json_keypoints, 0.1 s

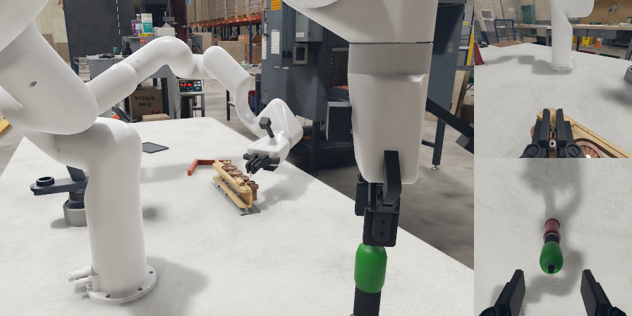R 316 -697 1017, 0 0 -100, -50 -86 0, 62. L 439 -73 871, -77 -63 -15, -63 77 0, 6. Camera 37 -1019 1201, 34 90 -29, 94 -35 -1
{"right": {"points": [316.0, -697.1, 1137.1, 336.8, -661.8, 1017.0, 295.5, -732.9, 1017.1]}, "left": {"points": [530.6, 1.9, 888.9, 430.4, -63.0, 871.3, 447.0, -83.4, 871.4]}}

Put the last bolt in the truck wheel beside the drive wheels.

{"left": {"points": [530.6, 1.9, 886.9, 430.6, -63.3, 869.3, 446.8, -83.2, 869.4]}}
